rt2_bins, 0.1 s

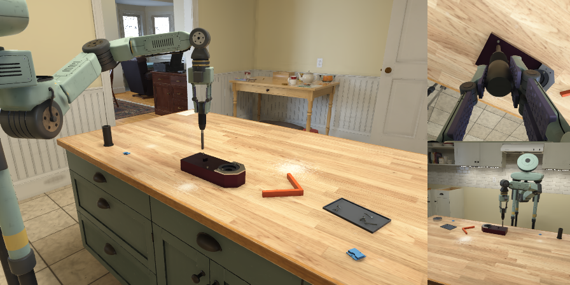R 758 -105 996, 0 0 -100, 50 -87 0, 30. Base. Camera 3 -878 1222, 69 65 -32, 68 -73 -1

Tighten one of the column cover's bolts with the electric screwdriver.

0 128 128 127 128 128 128 254 128 128 128
